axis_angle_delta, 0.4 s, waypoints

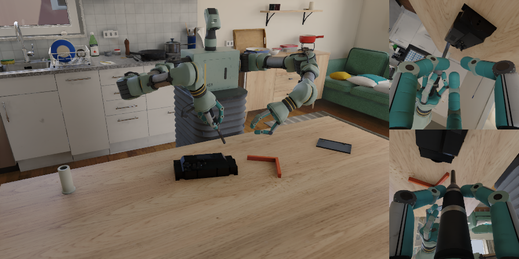R 486 -217 199, -4 46 -89, -88 41 25, 24, tips 0 -21 145, 17 9 145, -17 8 145. L 531 -59 166, -26 -77 -58, 60 34 -72, 18, tips 0 19 144, 14 -8 142, -14 -8 142. Base. Camera 1375 -708 625, -83 38 -41, 42 91 -1

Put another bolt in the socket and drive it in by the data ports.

right position: -2.1 9.8 0.0; rotation: 0.55 -0.50 0.67 6.9; gripper: 0.9; thumb: 0.1 2.2 -1.2; index: -2.4 -1.8 -1.7; middle: 2.1 -1.5 -1.5
left position: 0.1 9.8 -2.0; rotation: 0.64 0.55 0.53 32.0; gripper: 0.9; thumb: 0.0 -0.5 0.0; index: -0.4 0.3 -0.1; middle: 0.4 0.2 -0.1
base: 0.0 0.0 0.0
